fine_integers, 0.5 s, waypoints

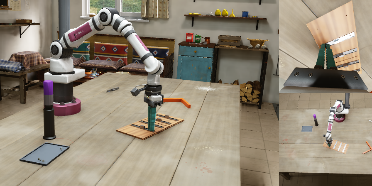R 463 -121 784, 1 -1 -100, -65 76 -1, 5. Camera 752 -1339 1242, -26 93 -25, 96 28 4
46302,-12053,78410,-10927,29424,-137,465

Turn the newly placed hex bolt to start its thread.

46307,-12062,78404,-10131,29663,-17,0
